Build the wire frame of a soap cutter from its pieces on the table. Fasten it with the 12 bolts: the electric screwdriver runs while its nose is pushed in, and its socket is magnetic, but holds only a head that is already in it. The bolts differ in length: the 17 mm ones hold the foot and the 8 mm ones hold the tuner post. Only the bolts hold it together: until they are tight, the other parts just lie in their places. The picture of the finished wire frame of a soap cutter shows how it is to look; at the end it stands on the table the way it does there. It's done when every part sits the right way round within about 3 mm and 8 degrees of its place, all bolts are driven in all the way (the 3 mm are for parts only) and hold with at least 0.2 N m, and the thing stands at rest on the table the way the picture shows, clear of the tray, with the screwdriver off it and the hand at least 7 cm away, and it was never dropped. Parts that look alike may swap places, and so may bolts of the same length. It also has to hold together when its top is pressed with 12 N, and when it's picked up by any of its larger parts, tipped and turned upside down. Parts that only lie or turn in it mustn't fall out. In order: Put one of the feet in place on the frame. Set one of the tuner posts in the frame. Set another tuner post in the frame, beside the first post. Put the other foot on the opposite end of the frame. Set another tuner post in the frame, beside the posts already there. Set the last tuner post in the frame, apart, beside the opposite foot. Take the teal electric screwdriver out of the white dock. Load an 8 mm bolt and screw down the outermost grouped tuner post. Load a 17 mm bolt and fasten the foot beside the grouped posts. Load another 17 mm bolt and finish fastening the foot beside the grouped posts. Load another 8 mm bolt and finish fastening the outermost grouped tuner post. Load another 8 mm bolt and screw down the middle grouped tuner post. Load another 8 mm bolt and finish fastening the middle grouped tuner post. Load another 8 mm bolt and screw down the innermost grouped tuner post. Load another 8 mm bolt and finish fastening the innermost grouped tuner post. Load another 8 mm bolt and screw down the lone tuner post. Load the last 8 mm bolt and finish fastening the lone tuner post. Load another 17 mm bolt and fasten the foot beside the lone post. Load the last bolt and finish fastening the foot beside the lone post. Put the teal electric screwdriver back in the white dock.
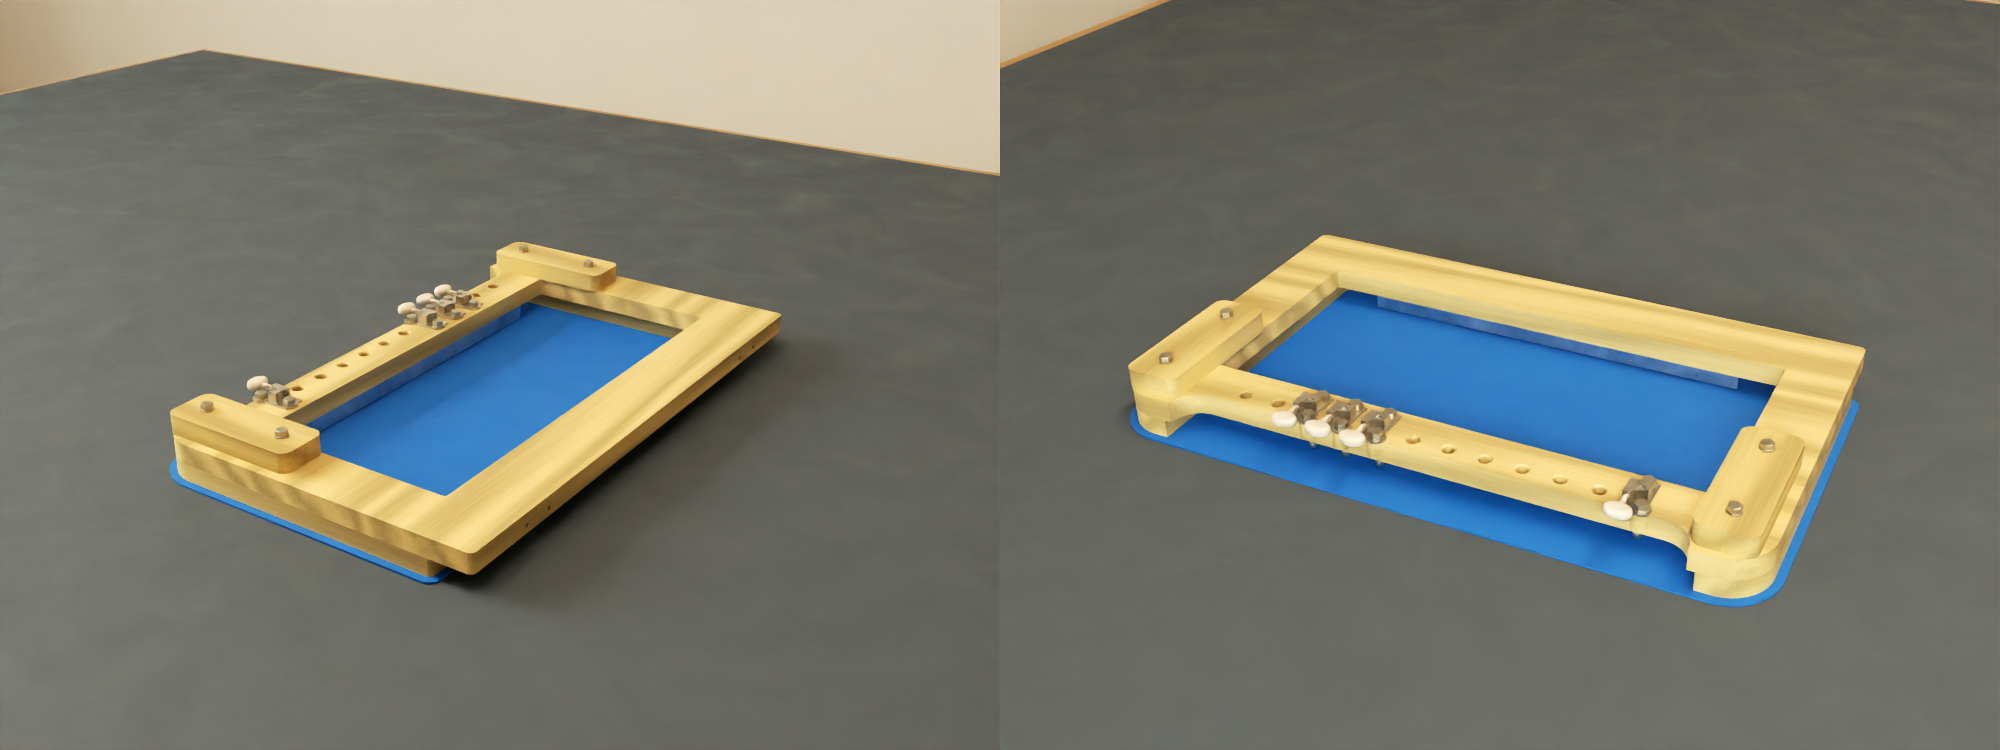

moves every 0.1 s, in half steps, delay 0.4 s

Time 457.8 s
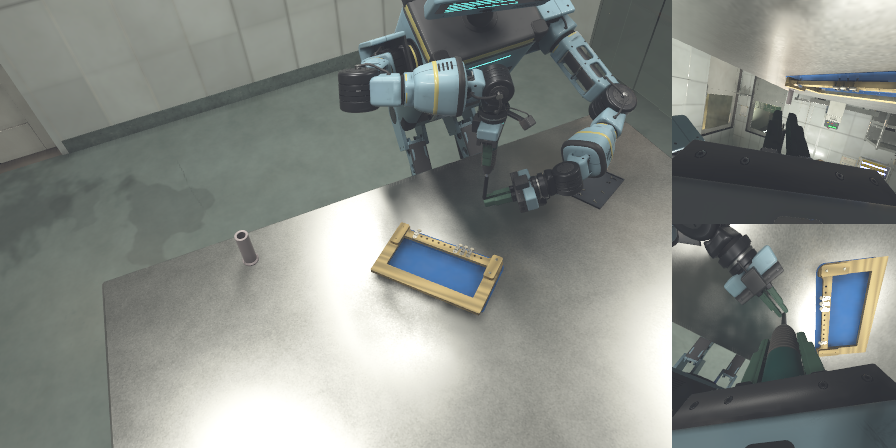C549 R570740501501600499460499408036e492686510 L570779501405530502498500400008e668755561

R486496470 L551488504489504495500
R476514451 L561492506473510491500
R469530435 L566500512456518488500
R464542424 L567506518441528481500
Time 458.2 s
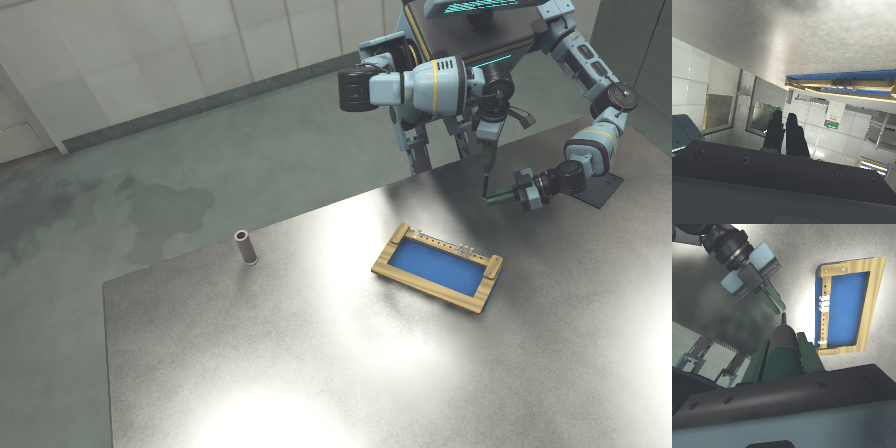C549 R569738500501600499461499408036e492685511 L573779501405531502498500400008e670755562

R463544418e487530492 L565510522430534477500e541476521
R464546426 L564512524428540475500
R470542439 L562512526430542475500
R479540460 L562512524430548477500
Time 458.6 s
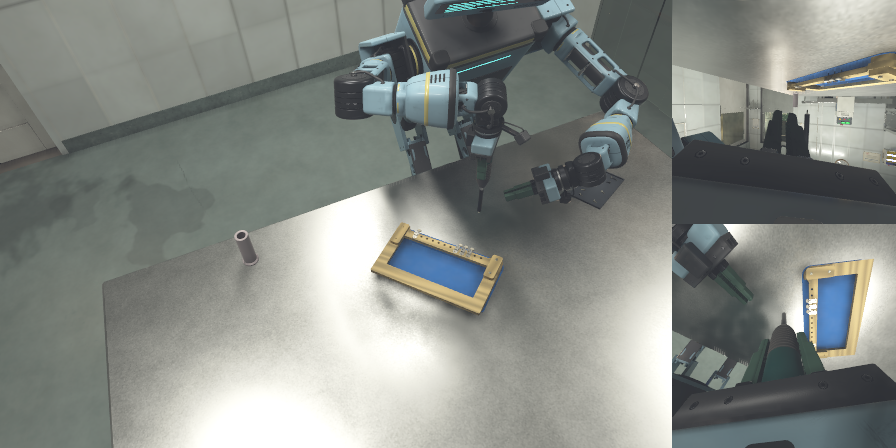C549 R564743489501600499460500408036e489689510 L586777502408538502488476404008e677753566

R489532479 L564514524430552475500
R497520492 L568512524432556474500e529480522
R500508498 L570512525434560474500
R502502502 L570514527438564476500
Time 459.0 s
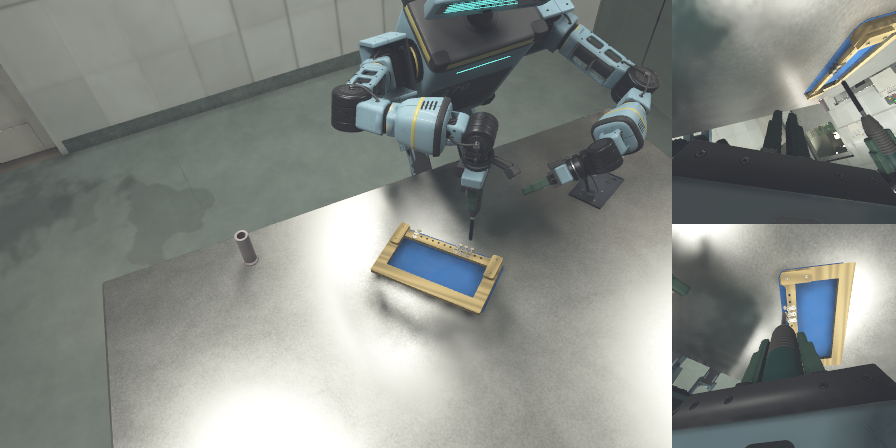C549 R557753474501600499460500408036e487696508 L600780508417556503455437437008e685749571

R502502502 L568516528442568475500
L568514526446572475500e523480523
L568512526448574474500
R500498500 L568512526452576474500
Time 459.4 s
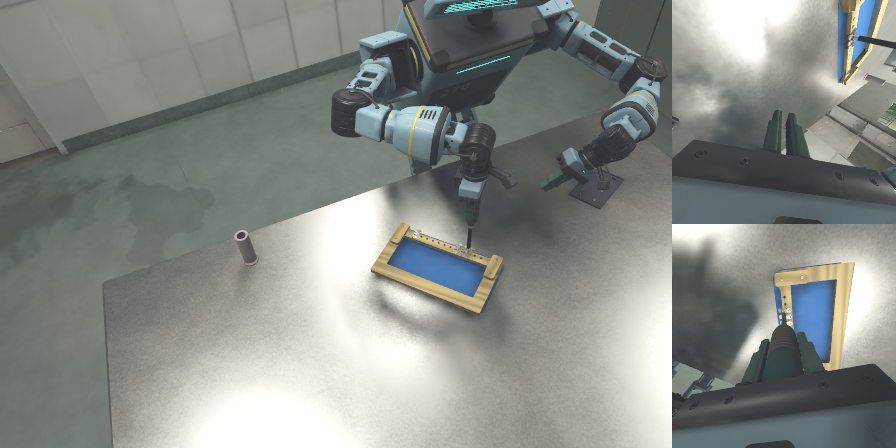C549 R556757472501600499460500408036e486699507 L616783514432574504427432506008e693745578

L568514528456578475500
L570514527461580477500e521482525
Re502494502 L570512527465580476500
L568510524471580476500
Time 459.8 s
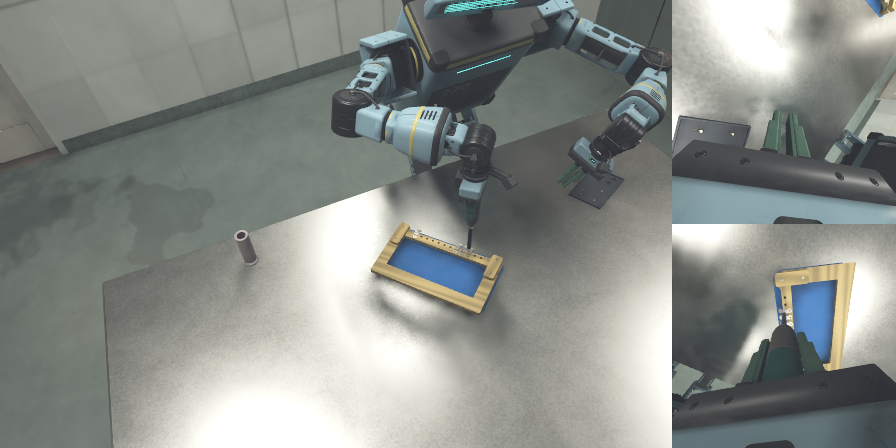C549 R556757472501600499460500408036e486699507 L629786519448585504433456560008e697742582

L565510522475578477500
L566510524479582477500
L566510526483584476500e513482525
L561514522487580477500
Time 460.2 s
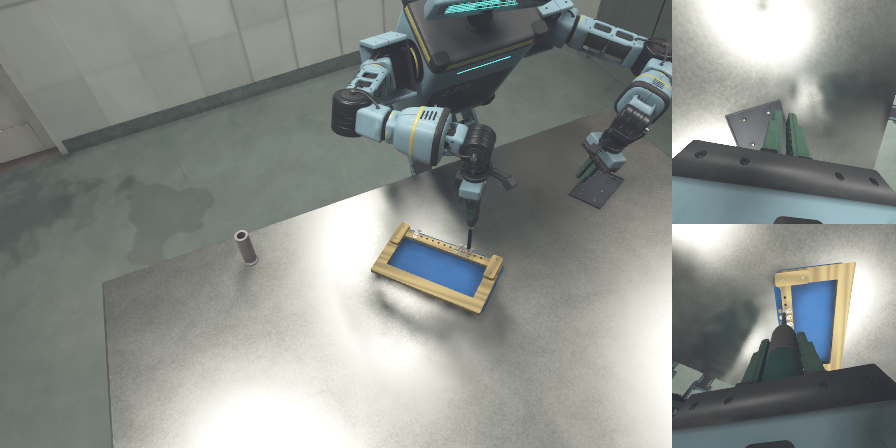C549 R556758472501600499460500408036e486699507 L644789524466594504476487596008e702739588

L553520517490568481500
L538530513494550487500
L525530507497530490500
L510526503499514494500
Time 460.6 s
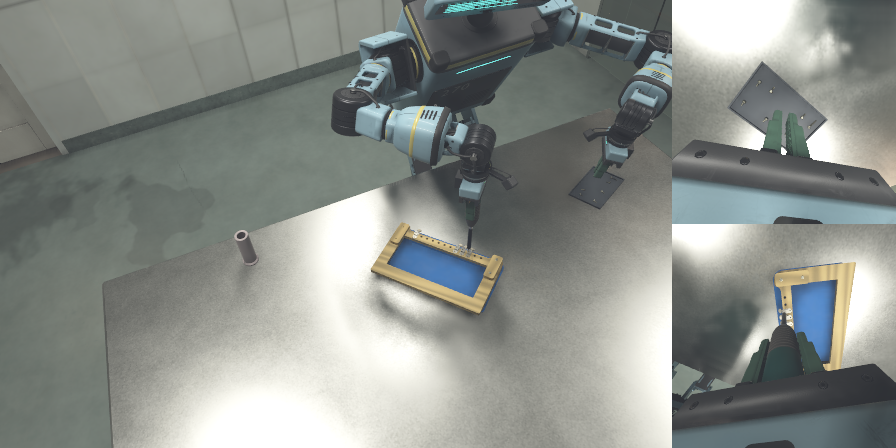C549 R556757472501600499460500408036e486698507 L658791529486599504535501594008e705736593

L502518500500504498500
hold
hold
hold
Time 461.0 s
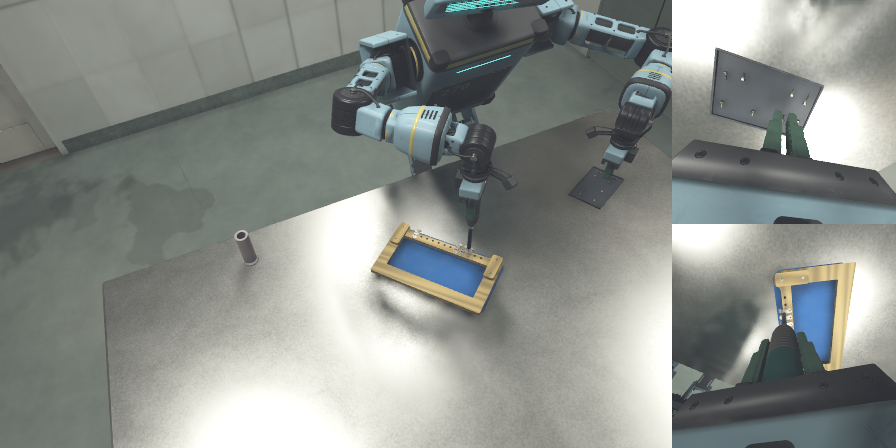C549 R556758472501600499460500408036e486698507 L666797532496600503563500578008e706736597

hold
hold
hold
L500500502
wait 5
